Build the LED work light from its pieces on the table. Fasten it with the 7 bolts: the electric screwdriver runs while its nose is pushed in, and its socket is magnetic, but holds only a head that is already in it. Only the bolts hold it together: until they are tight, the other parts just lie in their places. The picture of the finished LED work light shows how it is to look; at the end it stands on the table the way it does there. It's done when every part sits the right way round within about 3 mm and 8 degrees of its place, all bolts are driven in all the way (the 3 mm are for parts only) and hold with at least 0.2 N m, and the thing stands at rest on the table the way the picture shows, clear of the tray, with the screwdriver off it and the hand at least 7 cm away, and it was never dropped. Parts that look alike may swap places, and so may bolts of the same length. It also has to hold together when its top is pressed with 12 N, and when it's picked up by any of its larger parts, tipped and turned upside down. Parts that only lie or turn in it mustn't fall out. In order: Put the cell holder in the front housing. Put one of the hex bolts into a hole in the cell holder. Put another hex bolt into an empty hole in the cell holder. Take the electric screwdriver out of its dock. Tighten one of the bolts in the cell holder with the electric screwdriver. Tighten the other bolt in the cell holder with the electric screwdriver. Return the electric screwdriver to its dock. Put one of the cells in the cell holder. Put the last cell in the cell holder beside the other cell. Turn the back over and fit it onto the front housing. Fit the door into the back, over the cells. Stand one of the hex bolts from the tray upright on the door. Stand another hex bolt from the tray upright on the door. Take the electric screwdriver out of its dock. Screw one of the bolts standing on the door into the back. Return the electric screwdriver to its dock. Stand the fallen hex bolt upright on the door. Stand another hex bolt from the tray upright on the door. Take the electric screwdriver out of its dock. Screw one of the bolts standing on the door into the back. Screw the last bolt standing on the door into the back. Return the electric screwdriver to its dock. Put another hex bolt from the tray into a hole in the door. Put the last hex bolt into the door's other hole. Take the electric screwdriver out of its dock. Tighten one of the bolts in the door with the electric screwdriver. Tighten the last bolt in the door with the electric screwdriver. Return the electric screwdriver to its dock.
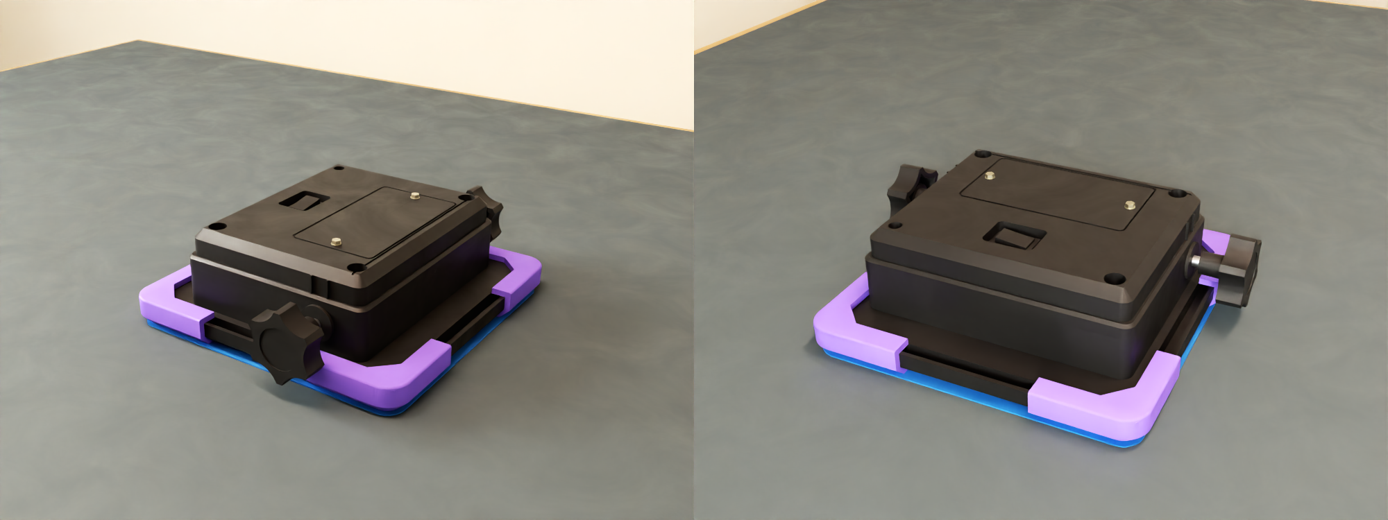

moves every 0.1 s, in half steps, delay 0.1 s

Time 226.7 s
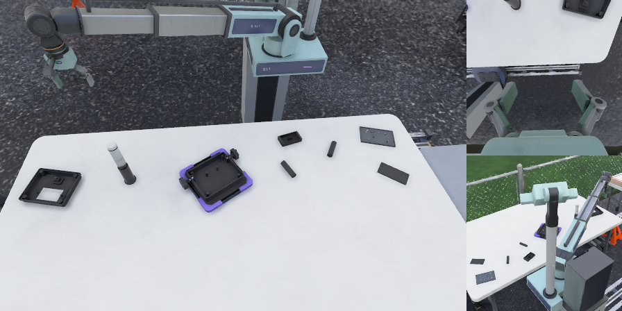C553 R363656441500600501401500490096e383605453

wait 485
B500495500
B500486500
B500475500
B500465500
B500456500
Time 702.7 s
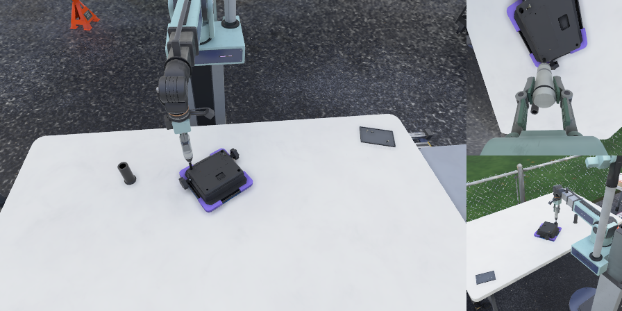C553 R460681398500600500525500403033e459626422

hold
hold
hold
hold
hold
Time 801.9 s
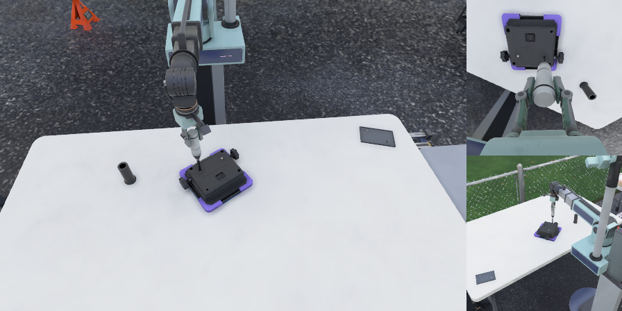C553 R468673395502600500424501435033e465619419

hold
hold
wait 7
R500502500500496500500
R500492500498478501500
R503480501498458501500
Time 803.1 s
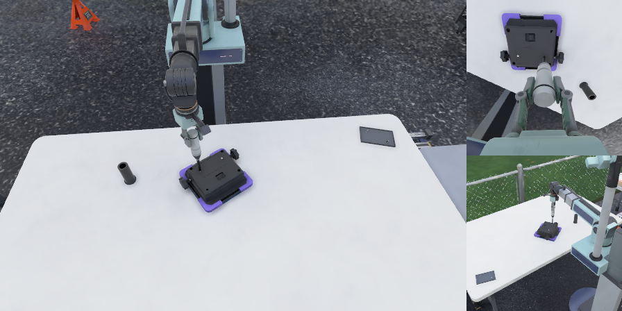C553 R468673394501600500428501431033e465619419

R503468501498444501500
R503462501499438503500
R502464499499440503500
R502470499499446503500
R501480502498464501500
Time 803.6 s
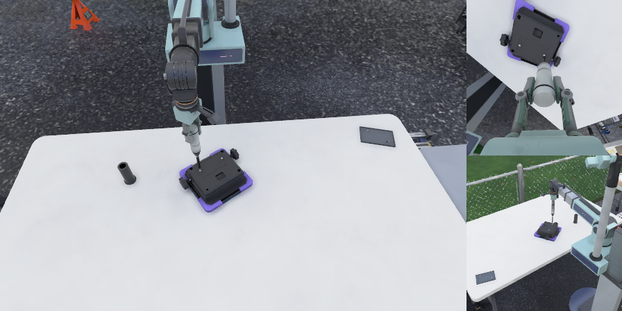C553 R469667394500600500459500409033e466614419

R501488502500480500500
hold
hold
hold
R500498500
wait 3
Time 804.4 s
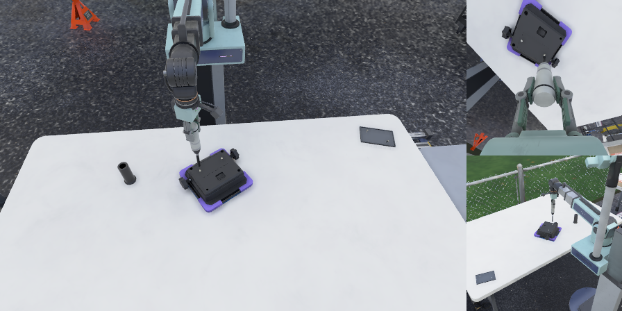C553 R469665395500600500467500406033e466613419

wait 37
R500502500500498500500
R498518501500492500500
R498536501499484498500
R496544502499480498500
R498534501
hold
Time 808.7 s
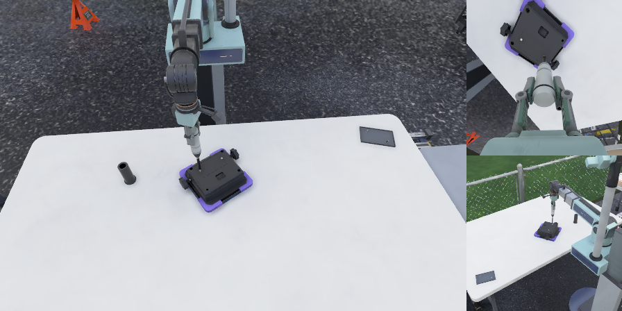C553 R468672395501600500476500403033e465618420

hold
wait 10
R501498502
R504498503498500501500
R504498503499500503500
hold
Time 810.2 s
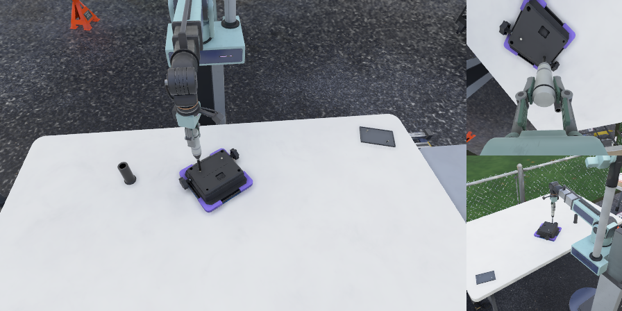C553 R469673395501600499477499403033e466619420

hold
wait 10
R500500500
R500504500
R500506500
hold
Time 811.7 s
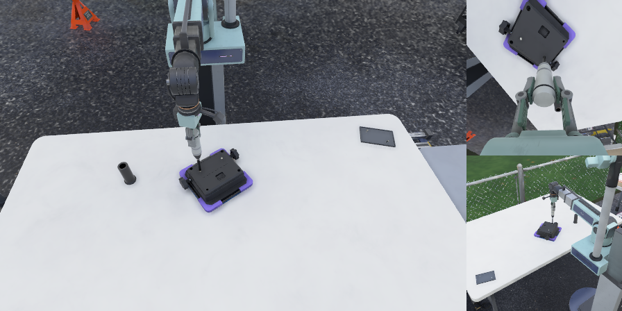C553 R469673395500600499477499403033e466619420

hold
hold
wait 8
R500500500500498500500
R500500500500474500500
R500498500500444500500
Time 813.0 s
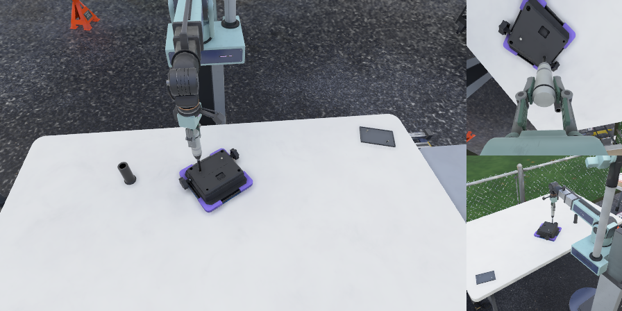C553 R469673395500600499480499402033e466620420

R499498498500420500500
R499498498500408500500
R499498498500404500500
R499496498498406501500
R500480500498428501500
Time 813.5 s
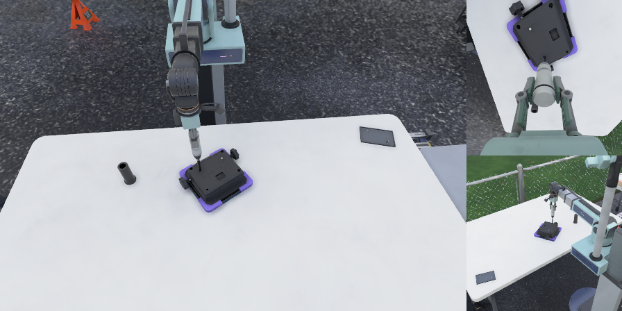C553 R469673395501600500541499409033e466619420

R498462501
R478458506498488501500
R455470513497504499500
R446494517500508500500
R454514515502508499500
